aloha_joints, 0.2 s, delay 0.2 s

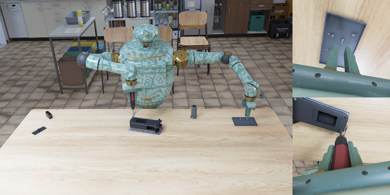R joints 125 28 -106 124 -101 90 -132, 379 -83 195, -2 -1 -100, 28 -96 0, 30. L joints 62 95 -74 77 -103 79 50, 344 671 52, 0 0 -100, 100 3 0, 15. Torso joints 246. Base. Camera 1936 128 1078, -87 -7 -48, -6 100 -4
[1.077, 1.652, -1.296, 1.335, -1.800, 1.383, 0.866, 0.14, 2.184, 0.482, -1.855, 2.167, -1.755, 1.568, -2.300, 0.27, 0.246, 0.000, 0.000, 0.000]

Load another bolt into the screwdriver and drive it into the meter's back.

[1.077, 1.652, -1.295, 1.336, -1.802, 1.385, 0.866, 0.14, 2.176, 0.485, -1.858, 2.166, -1.753, 1.564, -2.302, 0.00, 0.246, 0.000, 0.000, 0.000]
